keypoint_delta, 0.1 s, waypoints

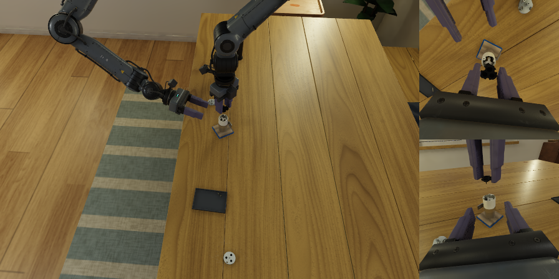R -29 822 727, 93 20 -30, -28 -14 -95, 60. L 50 777 704, 1 100 0, 74 -1 67, 35. Base. Camera 918, 0 81 58, 100 0 0

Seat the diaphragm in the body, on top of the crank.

R499500500501501499500501499 L499513499499500497508501501 B500500500
